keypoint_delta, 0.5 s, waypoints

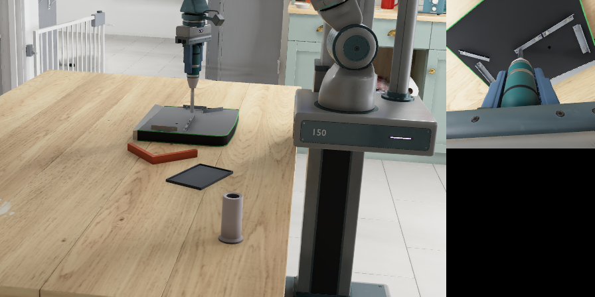R -68 401 2080, 1 100 -1, -55 0 -84, 36. Base. Camera 581, 1 29 96, 100 -4 0

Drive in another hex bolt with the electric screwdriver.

R488499459495500493506501509 B500500500
